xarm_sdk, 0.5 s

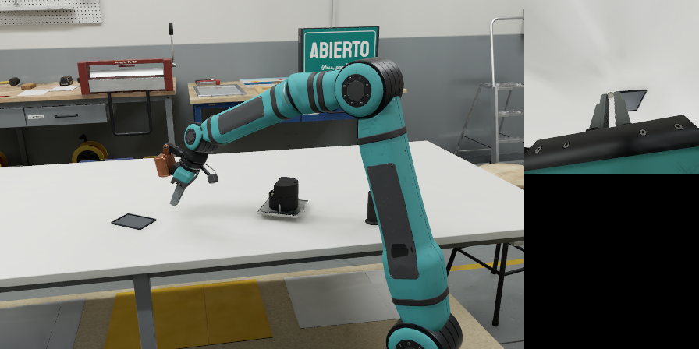R 601 559 67, 15 42 -90, -93 37 1, 11. Camera -814 509 607, 94 -15 -32, -16 -99 -2
arm.set_servo_cartesian([601.3, 558.8, 67.0, 179.2, 26.2, -111.9])
arm.set_gripper_position(83)

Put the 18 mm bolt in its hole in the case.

arm.set_servo_cartesian([606.0, 441.4, 83.0, 178.7, 1.1, -113.5])
arm.set_gripper_position(0)
